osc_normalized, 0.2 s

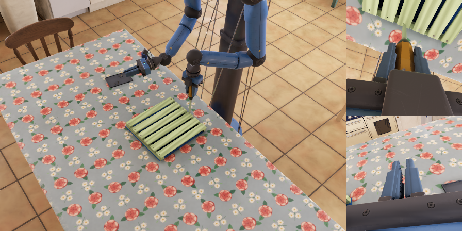R 460 -212 169, 95 -25 -17, -25 -97 0, 10. L 286 133 202, 0 0 -100, 26 -97 0, 29. Base. Camera 1132 1090 1414, -41 -54 -74, -81 59 2

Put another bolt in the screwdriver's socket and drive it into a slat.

[0.002, -0.001, 0.001, 0.000, 0.000, 0.000, 0.79, -0.003, 0.004, -0.006, 0.000, 0.000, 0.000, 0.99, 0.000, 0.000, 0.000]
